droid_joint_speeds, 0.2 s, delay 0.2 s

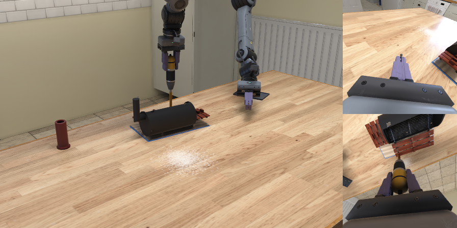R joints 73 43 -124 121 -54 -26 -3, 241 -204 221, -11 3 -99, -29 -96 0, 35. L joints 22 14 -80 43 15 20 -140, 472 10 67, 59 -68 -42, -76 -65 -1, 2. Torso joints 663. Base. Camera 1435 -1183 647, -71 59 -38, 64 77 -1

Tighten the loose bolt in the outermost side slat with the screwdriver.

[0.00, -0.01, 0.00, 0.00, 0.00, 0.00, -0.01, 1.00, 0.00, 0.00, 0.00, 0.00, 0.00, 0.00, 0.00, 1.00, 0.000, 0.000, 0.000, 0.00]
